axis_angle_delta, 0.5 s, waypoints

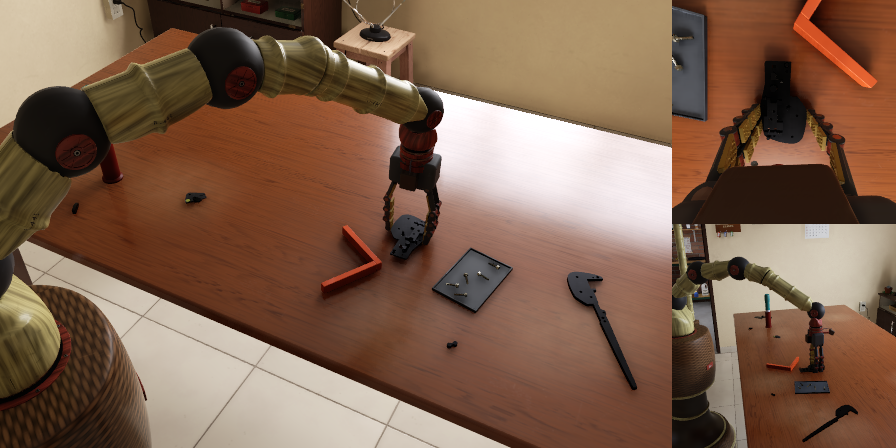R 806 14 23, -1 0 -100, -57 82 0, 72. Base. Camera 123 -770 901, 41 64 -65, 84 -54 0

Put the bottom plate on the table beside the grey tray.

position: -0.1 0.0 -0.2; rotation: -0.20 0.57 -0.80 0.2; gripper: 8.4
base: 0.0 0.0 0.0
